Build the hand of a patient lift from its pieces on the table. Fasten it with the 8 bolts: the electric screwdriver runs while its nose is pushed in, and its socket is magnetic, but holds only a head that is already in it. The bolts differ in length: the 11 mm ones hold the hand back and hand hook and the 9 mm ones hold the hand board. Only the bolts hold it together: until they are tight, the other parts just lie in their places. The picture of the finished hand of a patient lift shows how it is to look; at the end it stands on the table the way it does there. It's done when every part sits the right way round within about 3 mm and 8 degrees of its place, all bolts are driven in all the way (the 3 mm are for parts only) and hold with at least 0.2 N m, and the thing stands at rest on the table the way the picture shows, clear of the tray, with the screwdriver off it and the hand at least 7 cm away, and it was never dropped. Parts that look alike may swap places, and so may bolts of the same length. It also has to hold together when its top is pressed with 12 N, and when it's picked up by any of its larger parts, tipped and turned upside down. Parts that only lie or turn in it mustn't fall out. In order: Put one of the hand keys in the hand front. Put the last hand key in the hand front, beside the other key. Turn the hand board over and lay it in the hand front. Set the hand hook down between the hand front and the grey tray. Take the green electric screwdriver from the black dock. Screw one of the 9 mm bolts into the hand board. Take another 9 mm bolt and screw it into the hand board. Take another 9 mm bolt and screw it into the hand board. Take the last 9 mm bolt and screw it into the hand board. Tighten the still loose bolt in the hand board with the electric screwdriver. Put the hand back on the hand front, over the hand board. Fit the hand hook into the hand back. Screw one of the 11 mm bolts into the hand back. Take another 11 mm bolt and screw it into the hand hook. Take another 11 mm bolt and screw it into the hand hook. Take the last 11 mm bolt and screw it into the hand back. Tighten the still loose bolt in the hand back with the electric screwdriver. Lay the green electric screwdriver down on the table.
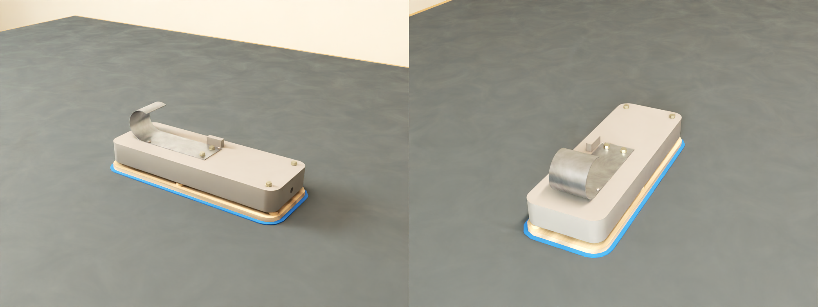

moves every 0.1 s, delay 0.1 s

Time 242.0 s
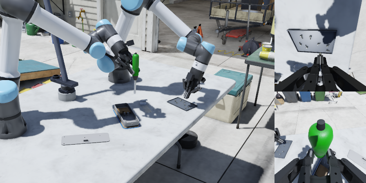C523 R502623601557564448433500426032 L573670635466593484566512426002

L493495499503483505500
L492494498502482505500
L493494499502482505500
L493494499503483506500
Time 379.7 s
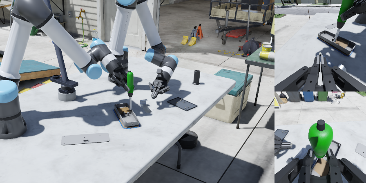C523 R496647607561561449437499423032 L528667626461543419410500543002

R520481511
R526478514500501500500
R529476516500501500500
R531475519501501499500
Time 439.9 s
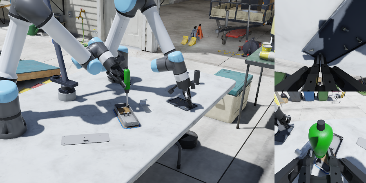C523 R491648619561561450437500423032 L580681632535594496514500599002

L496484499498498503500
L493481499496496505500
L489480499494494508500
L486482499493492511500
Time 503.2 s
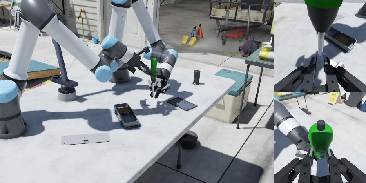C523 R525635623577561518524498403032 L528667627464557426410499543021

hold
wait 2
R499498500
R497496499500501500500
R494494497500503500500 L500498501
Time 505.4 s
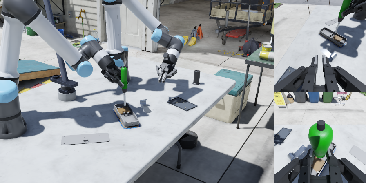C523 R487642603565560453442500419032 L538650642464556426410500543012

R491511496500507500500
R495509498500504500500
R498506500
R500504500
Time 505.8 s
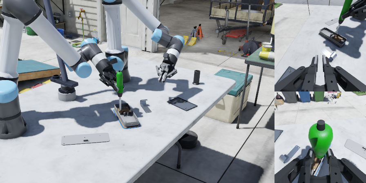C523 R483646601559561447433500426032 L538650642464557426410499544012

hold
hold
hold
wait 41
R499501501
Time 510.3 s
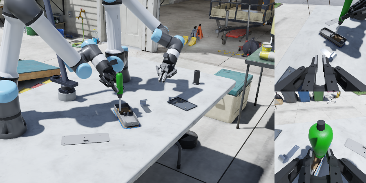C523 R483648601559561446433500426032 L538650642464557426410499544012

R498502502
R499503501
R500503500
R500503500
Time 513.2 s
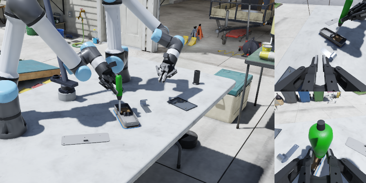C523 R482650601559560447433501426032 L538650642464557426410499544012

R502500501499500501500
R502501502
R501500501
hold
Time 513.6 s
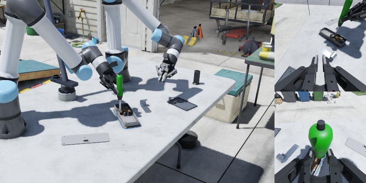C523 R483650602558561446433499426032 L538650642464557426410500544012

hold
hold
hold
hold
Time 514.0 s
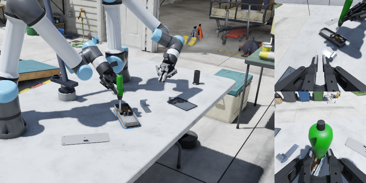C523 R483650602558561446433499426032 L538650642464557426410499544012

hold
hold
hold
hold
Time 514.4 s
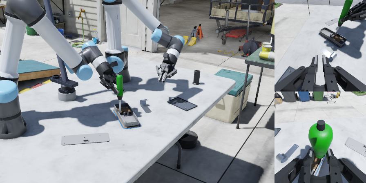C523 R483650602558561446433499426032 L538650642464557426410499544012

hold
hold
hold
hold
hold
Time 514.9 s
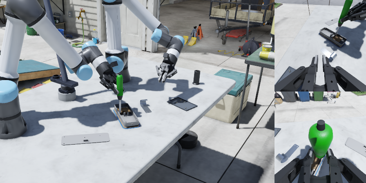C523 R483650602558561446433499426032 L538650642464557426410499544012

hold
R499501500
hold
R498501500
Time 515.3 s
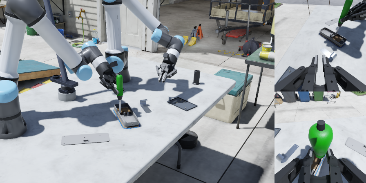C523 R483650602559560446433499426032 L538650642464557426410499544012

hold
R498501499
hold
R499502500
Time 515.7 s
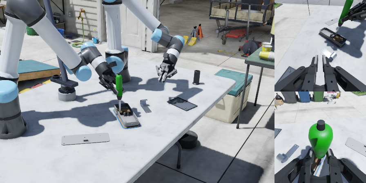C523 R482650602559560446433500426032 L538650642464557426410499544012

R500503500
R500504500
hold
R500504500
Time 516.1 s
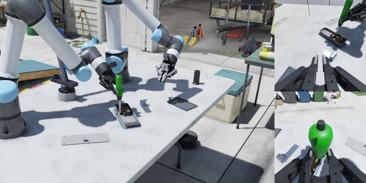C523 R482651602559560446433500426032 L538650642464557426410499544012

hold
hold
R500503499
hold
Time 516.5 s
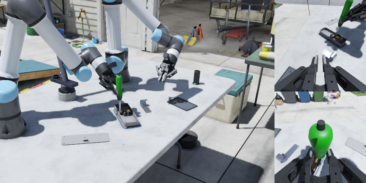C523 R482651602559560446433500426032 L538650642464557426410500544012

hold
hold
hold
hold
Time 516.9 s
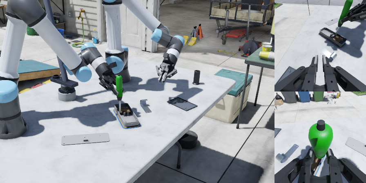C523 R482651602559560446433500426032 L538650642464557426410500544012

hold
R499503500
hold
hold
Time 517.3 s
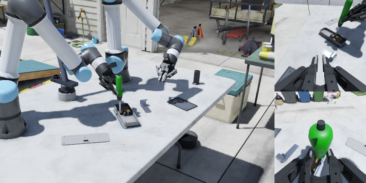C523 R482651602559560446433500426032 L538650642464557426410500544012

R500503500
hold
hold
hold
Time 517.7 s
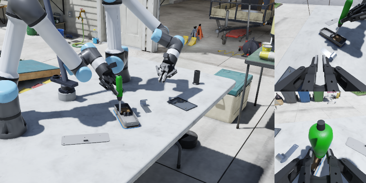C523 R482651602559560446433500426032 L538650642464557426410499544012

R499503499
hold
hold
R500503500
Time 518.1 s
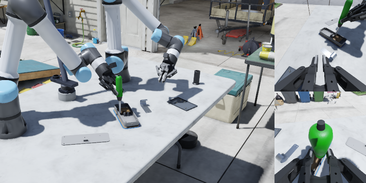C523 R482651602559560446433501426032 L538650642464557426410500544012

hold
hold
hold
R499503500
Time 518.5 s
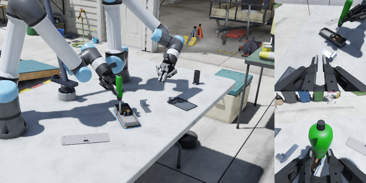C523 R482652602559560446433500426032 L538650642464557426410500544012

hold
hold
R500503500
hold
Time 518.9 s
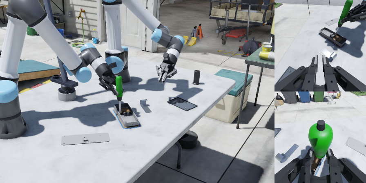C523 R482652602560560446433500425032 L538650642464557426410499544012

hold
R499503500
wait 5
R499502500500499502500
R499502500500498502500
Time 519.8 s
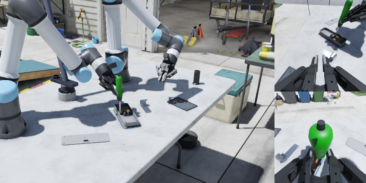C523 R482652602559560446433500426032 L538650642464557426410500544012

R499501499500498502500
R500500499500497502500
R499499500
R499500500500498501500
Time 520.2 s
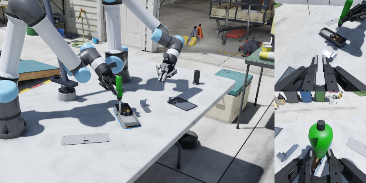C523 R482651602561560448435500424032 L538650642464556426410499544012

R499500500
hold
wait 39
R500499500
hold
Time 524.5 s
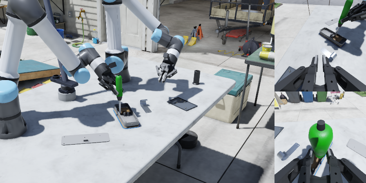C523 R482651602562560449437500422032 L538650642464557426410499544012

R500498500
R499497500
R499496500
R499494500
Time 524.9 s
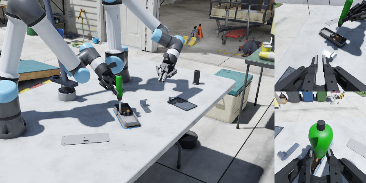C523 R482651602562560449437500422032 L538650642464557426410499544012

R499494500
R500495500
R500496500
R500496500
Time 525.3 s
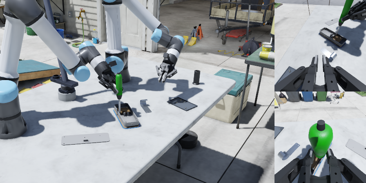C523 R482649602561561449437499422032 L538650642464556426410499544012

hold
hold
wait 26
R499497502
R498495506500501500500
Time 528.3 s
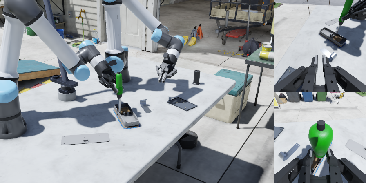C523 R482648602561561449437499423032 L538650642464557426410499544012

R496494511500502500500
R495495517500502500500
R494496522500502500500
R494499522499502500500
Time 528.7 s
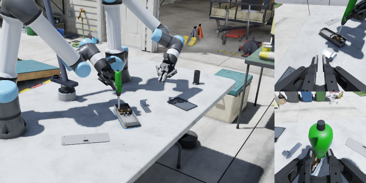C523 R481646606560560448435500424032 L538650642464556426410499544012

R495502518500502500500
R496504512500501500500
R498503506
R499502502
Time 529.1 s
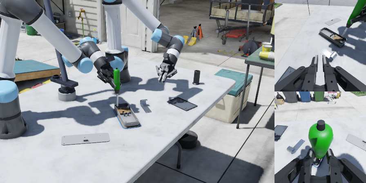C523 R478647615559560446433499426032 L538650642464557426410499544012

hold
hold
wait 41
R500500501
hold
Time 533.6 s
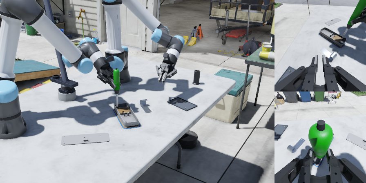C523 R478648615559560446433499426032 L538650642464557426410499544012

R500501500
R500502500
R499503500
R499504500
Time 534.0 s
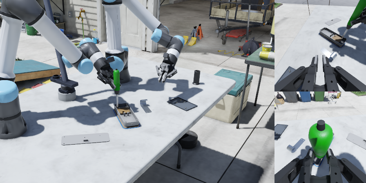C523 R478649615559560446433499426032 L538650642464557426410499544012

R500503500
R500502500
R500502500
R500502500
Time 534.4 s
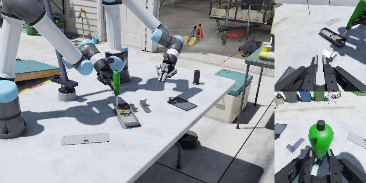C523 R478650615559560446433499426032 L538650642464557426410499544012

hold
R500502500
R500503500
hold
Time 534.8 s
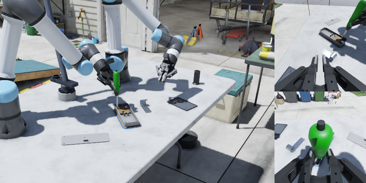C523 R478650615559560446433499426032 L538650642464557426410499544012

R500503500
hold
R500504500
hold
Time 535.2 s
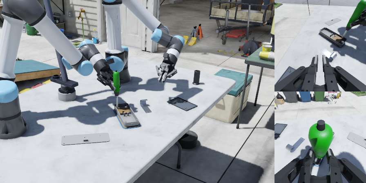C523 R478651615559560446433499426032 L538650642464557426410500544012

R500505500
hold
R500504500
hold
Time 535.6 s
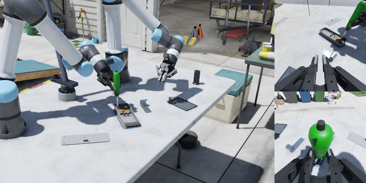C523 R478651615560559446433499426032 L538650642464557426410500544012

hold
hold
hold
R500504500
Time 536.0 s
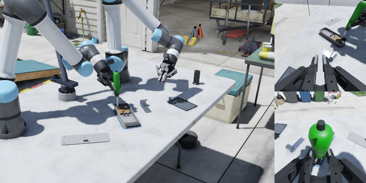C523 R478652615559560446433499426032 L538650642464557426410500544012

hold
hold
hold
hold
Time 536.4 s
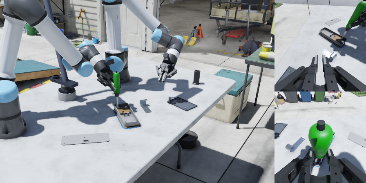C523 R478652615560560446433499425032 L538650642464557426410500544012

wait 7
R499502500
R499501499500498500500
R499501499500497501500
R500500500500497501500
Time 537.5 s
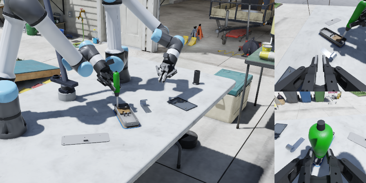C523 R478651615560559447434500425032 L538650642464556426410499544012

R500500500500498501500
hold
R499500500500499501500
hold
